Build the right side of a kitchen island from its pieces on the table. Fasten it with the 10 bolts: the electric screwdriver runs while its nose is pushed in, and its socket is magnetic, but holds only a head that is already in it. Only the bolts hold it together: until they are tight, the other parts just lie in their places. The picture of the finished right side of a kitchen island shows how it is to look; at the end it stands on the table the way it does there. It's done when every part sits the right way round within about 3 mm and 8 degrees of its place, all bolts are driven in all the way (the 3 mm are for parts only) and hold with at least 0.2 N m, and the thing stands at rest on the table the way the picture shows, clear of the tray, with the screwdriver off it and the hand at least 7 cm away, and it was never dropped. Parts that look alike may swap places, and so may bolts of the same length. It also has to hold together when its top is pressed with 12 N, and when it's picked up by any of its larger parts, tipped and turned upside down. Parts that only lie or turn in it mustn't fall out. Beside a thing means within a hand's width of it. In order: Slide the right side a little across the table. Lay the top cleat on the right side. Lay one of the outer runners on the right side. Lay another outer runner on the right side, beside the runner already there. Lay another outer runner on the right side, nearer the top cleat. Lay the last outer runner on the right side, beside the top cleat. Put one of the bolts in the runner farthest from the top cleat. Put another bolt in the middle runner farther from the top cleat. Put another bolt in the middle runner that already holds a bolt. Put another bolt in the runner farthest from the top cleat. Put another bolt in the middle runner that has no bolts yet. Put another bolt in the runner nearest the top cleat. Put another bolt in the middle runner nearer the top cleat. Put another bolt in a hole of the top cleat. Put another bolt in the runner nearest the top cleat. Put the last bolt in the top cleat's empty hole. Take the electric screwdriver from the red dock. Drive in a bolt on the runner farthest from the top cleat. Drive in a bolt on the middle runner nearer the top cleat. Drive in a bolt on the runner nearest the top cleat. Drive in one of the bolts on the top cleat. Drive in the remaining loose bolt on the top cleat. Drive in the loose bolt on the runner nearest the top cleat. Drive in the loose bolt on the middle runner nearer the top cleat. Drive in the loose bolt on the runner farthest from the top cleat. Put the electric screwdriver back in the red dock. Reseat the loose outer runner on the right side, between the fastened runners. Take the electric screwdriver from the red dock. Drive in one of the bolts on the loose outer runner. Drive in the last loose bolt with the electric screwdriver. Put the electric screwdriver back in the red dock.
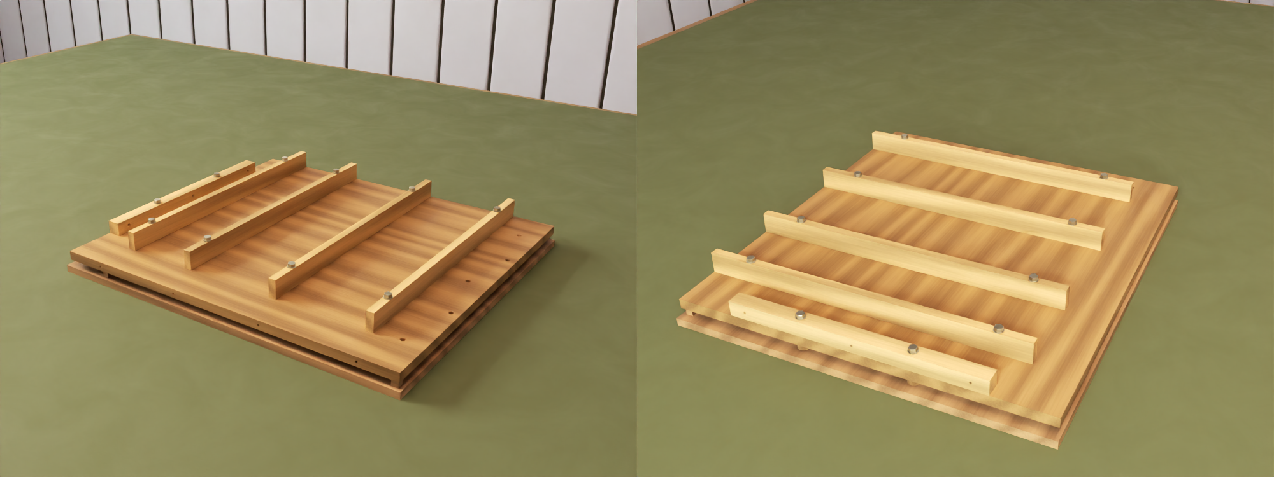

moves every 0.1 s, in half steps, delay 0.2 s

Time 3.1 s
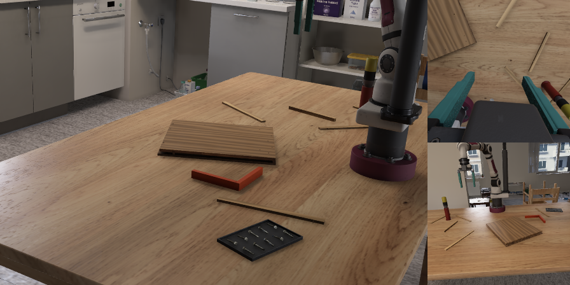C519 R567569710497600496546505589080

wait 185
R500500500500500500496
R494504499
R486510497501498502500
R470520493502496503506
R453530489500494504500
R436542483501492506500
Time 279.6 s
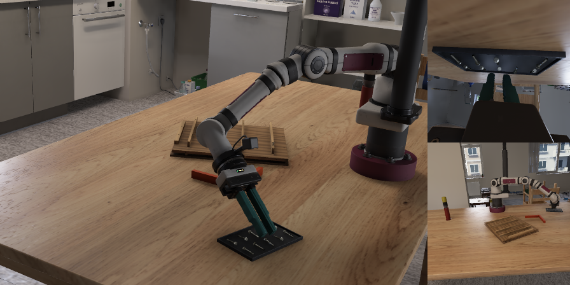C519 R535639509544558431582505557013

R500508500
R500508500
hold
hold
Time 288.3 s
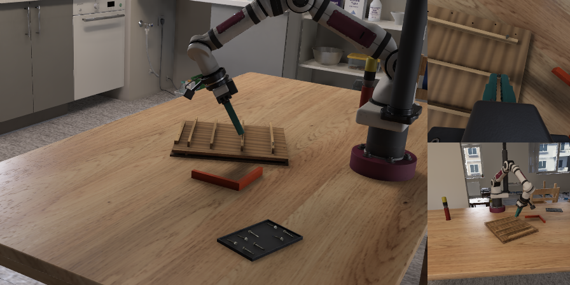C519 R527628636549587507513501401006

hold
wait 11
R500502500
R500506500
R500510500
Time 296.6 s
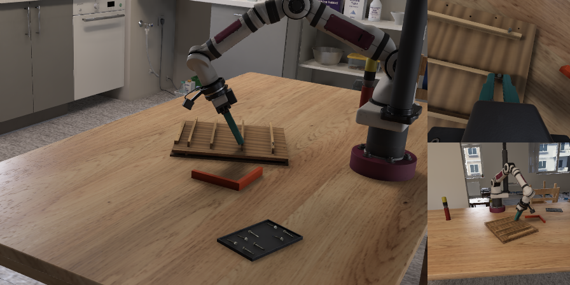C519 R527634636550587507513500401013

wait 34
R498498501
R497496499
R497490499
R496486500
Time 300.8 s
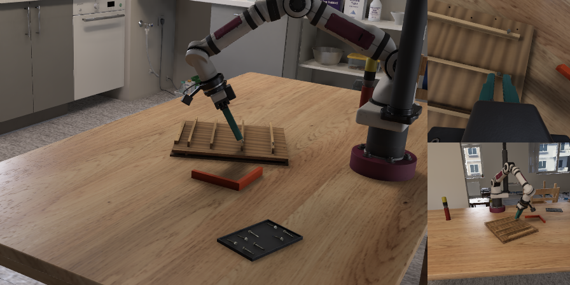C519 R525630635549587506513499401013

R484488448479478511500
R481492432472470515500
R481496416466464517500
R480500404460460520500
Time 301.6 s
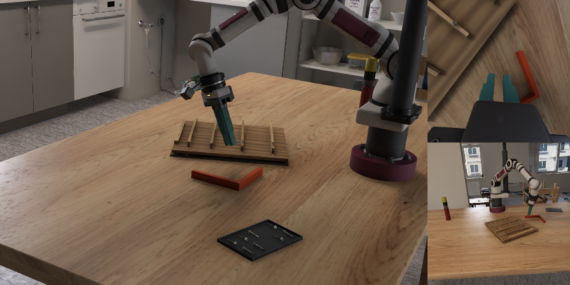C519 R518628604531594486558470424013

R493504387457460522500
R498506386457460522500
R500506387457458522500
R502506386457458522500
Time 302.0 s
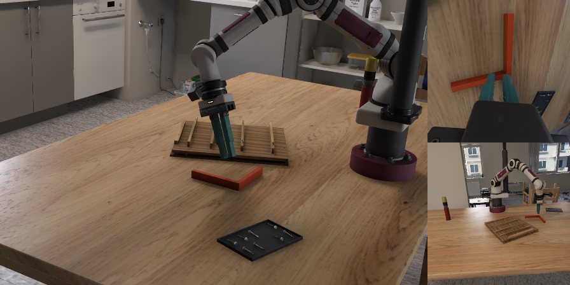C519 R516629581524591467581462455013

R507506385456458520500
R510508388459460521500
R513510388459460521500
R516510389459460521500
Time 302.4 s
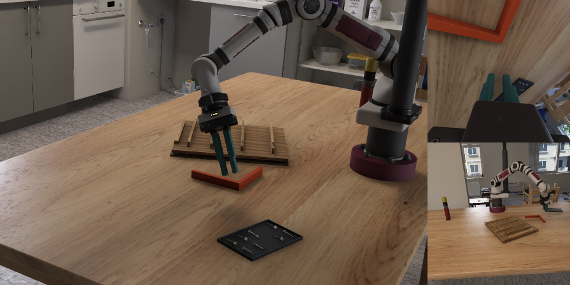C519 R518630557525583449594468493013

R519512390459460521500
R521514393459460521500
R523516401460464520500
R525516411464468518500
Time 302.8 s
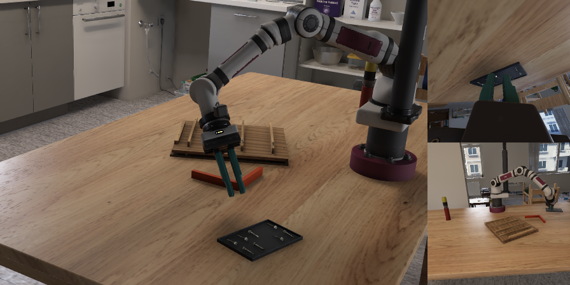C519 R521632534531571436595484528013

R523518427471474513500
R518518446477480509500
R514518465485488507500
R507514481492494505500
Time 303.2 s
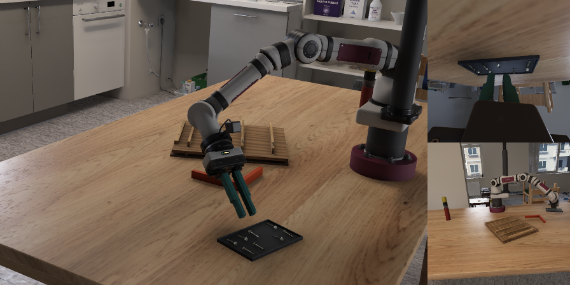C519 R526636519538560430588501548013

R502508492
R501504497
R500502500
hold
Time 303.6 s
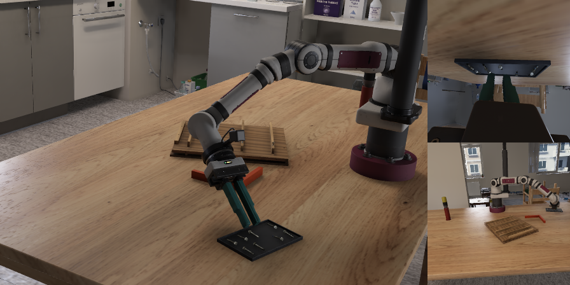C519 R527637516539558429586505551013

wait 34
R501504502499498498500
R499510503499496498500
R499514503
R500512500
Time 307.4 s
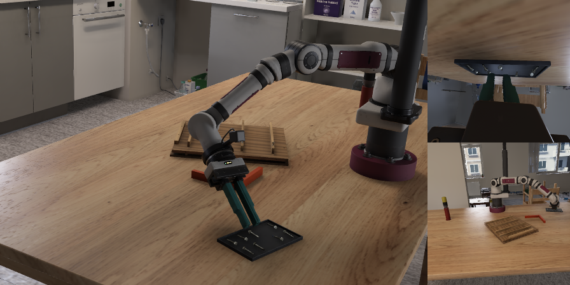C519 R527638517540558429586504551013

R500512500
R498510501
R498506501
hold
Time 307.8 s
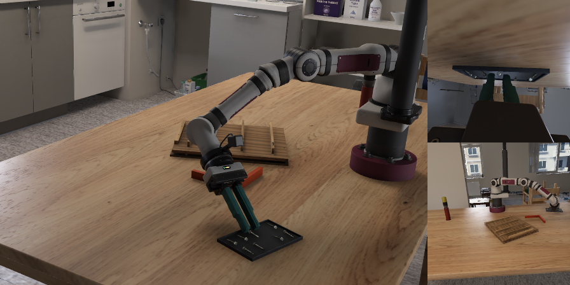C519 R527641517540558429585504552013

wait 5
R502502499
hold
R502504499
hold
hold
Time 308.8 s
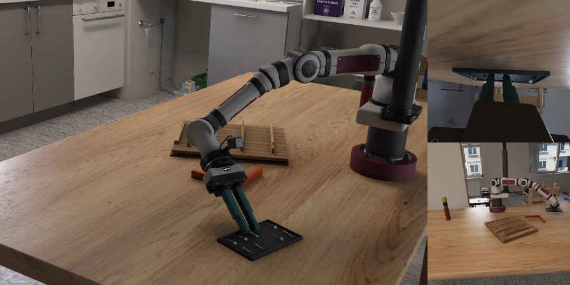C519 R527641517540557429585504552013

hold
hold
R500504500501500502496
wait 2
R501504502500498500497
hold
R500504500
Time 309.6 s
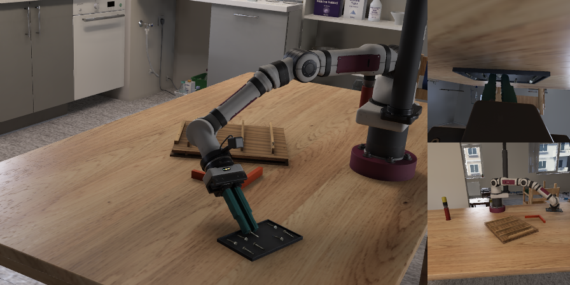C519 R527641517540558429585505552007

hold
hold
hold
hold
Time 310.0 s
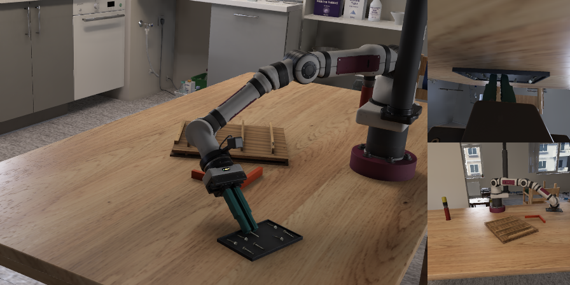C519 R527641517541557429585505553006

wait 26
R500504500501500502497
R500502500
R500498500
R500490500
R497482502
R486476511496502505500
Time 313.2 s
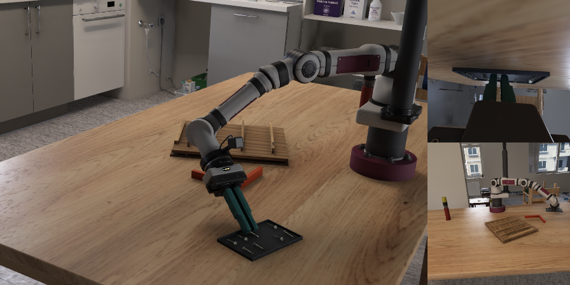C519 R527641517540558429585505553006

R472476522493504511500
R455478537490504518500
R438480552490506525500
R430482565488506531500
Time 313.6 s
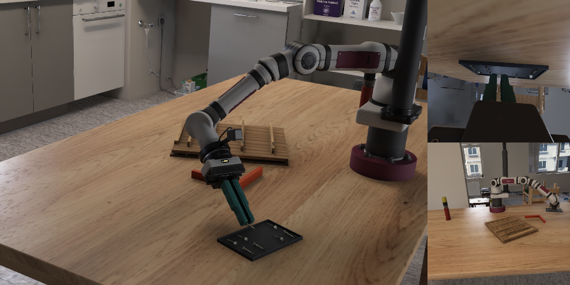C519 R523636520536557426586512551006

R427482576489508535500
R427482583491508539500
R430484588494510539500
R435486592497508537500
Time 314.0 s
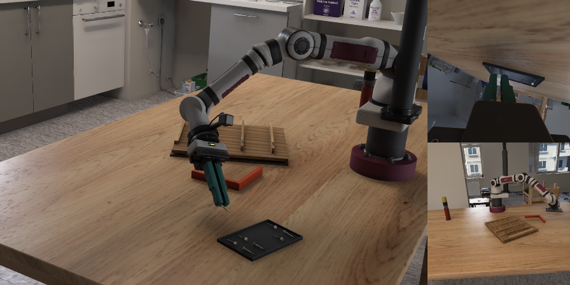C519 R507633533519557420583535544006

R440488596502508537500
R445488600504510537500
R450488602506510536500
R457488605508508535500
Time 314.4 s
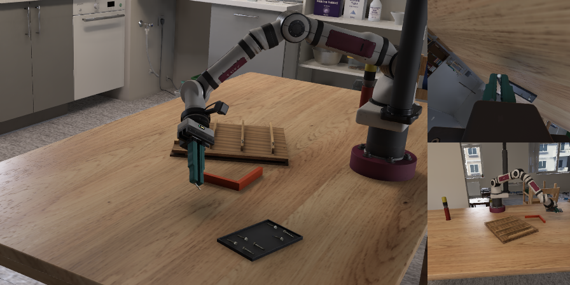C519 R493630553498557418572558538006

R463490608511508533500
R471492610516508533500
R477490611517508532500
R482490612519508531500
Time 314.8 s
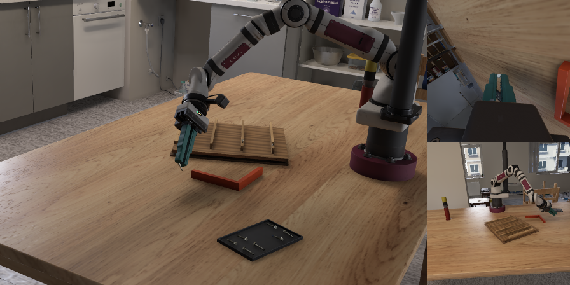C519 R483627575478558422558572538006

R488494613521508527500
R496496615523508526500
R504496613524508523500
R511496613527508521500
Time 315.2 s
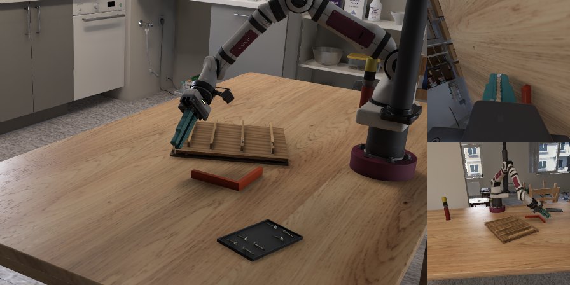C519 R478625599460561432544578544006

R518496613528506518500
R526498611528506515500
R532498609530506514500
R539500608532506511500
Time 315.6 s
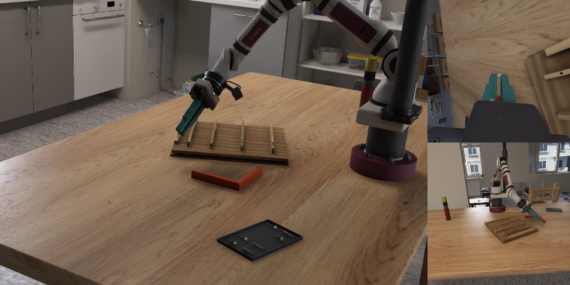C519 R481624624447565445534575556006

R548500607533504508500
R556502602532504506500
R563504598533504503500
R570506591532502499500
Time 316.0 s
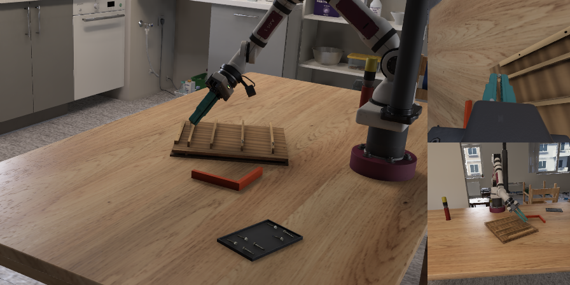C519 R489624647440570462531564571006

R575504587533502496500
R581504581531502493500
R584504575530502491500
R582506564527500490500
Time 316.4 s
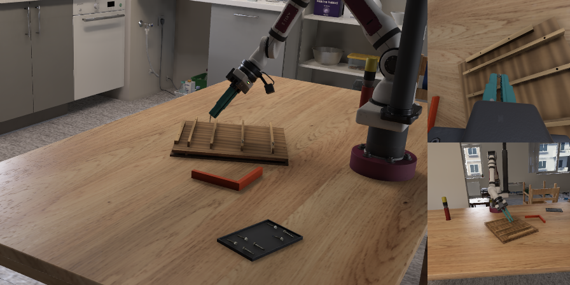C519 R504624667439576480531547583006

R578510553524500490500
R562512539518500491500
R545514526512500493500
R526514515506500494500
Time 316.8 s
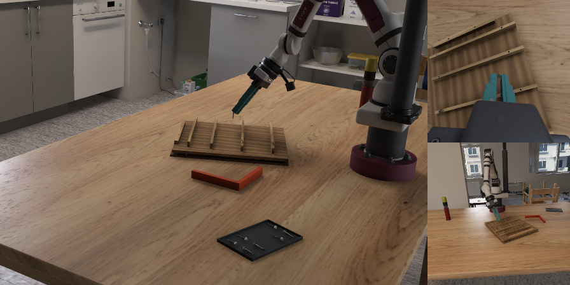C519 R520626680443582494534530589006

R510512505
R503508501502500499500
hold
hold
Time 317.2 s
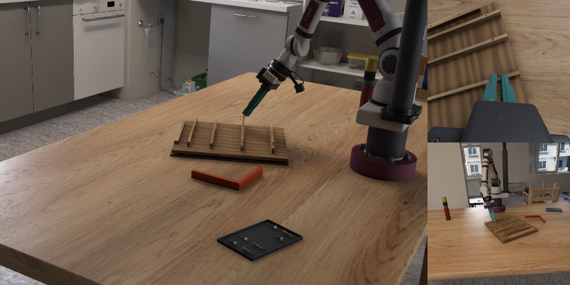C519 R525628683445584498534525590006

hold
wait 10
R500504500
R500510500
R500512500
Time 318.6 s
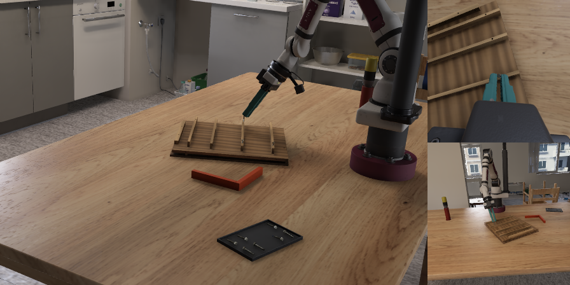C519 R525628683445584498534525591006

hold
R500504500
hold
hold
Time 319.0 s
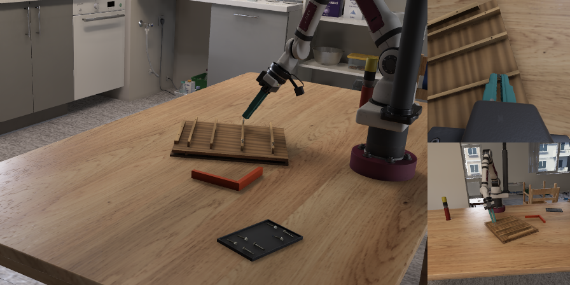C519 R525630683445583498534525591006

hold
hold
R500502500
R500496500
hold
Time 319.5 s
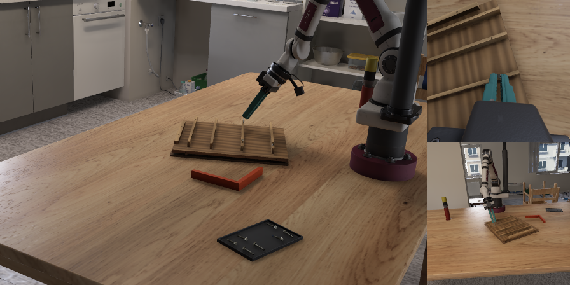C519 R525630683445584498534525591006

R500496504
R499498506
hold
hold
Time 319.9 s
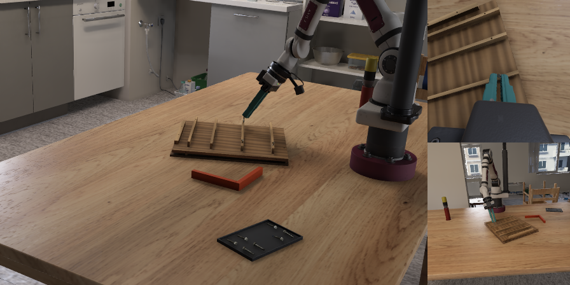C519 R525629684445584498534525591006

hold
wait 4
R501500502499500503500
hold
hold
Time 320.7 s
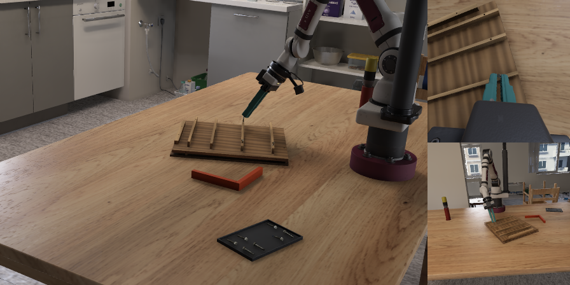C519 R525629684445583498534525591006

hold
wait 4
R502500499
R502500499499500503500
hold
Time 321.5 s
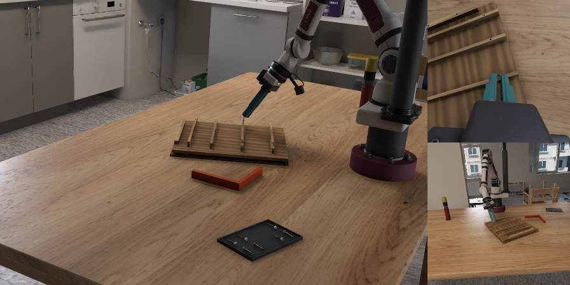C519 R525629684444583498534525591006

hold
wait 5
R500502500
R500508500
R500508500
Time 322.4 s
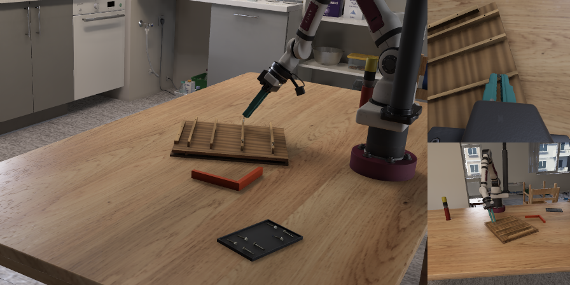C519 R525629684443582498534526591006

hold
hold
hold
hold
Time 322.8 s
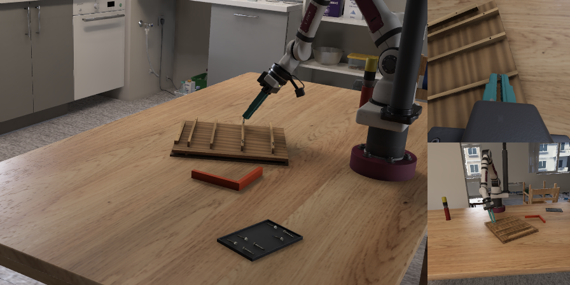C519 R525630684443582498534526591006

hold
hold
hold
R500502500
